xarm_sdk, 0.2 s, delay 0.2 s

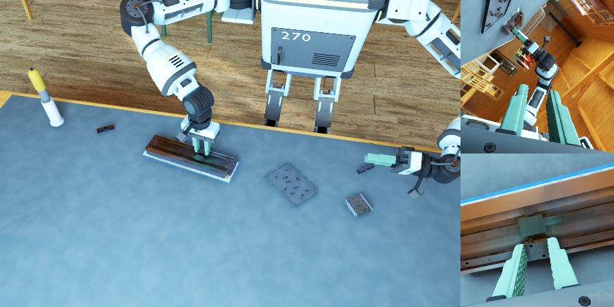R 429 -299 38, 1 -1 -100, -18 -98 0, 26. L 459 211 147, 0 -100 0, 50 0 87, 23. Base. Camera 1236 -31 1013, -63 -14 -76, -20 98 -1
right.set_servo_cartesian([429.5, -299.2, 37.9, 179.8, -0.9, -10.4])
right.set_gripper_position(202)
left.set_servo_cartesian([458.9, 210.6, 146.6, 90.0, 30.0, 0.3])
left.set_gripper_position(181)
base.move(0.0, 0.0, 0.0)

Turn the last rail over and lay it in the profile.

right.set_servo_cartesian([430.5, -299.2, 35.9, 179.7, -0.8, -10.4])
right.set_gripper_position(9)
left.set_servo_cartesian([459.0, 210.4, 146.8, 90.0, 30.1, 0.3])
base.move(-0.1, -0.1, 0.0)
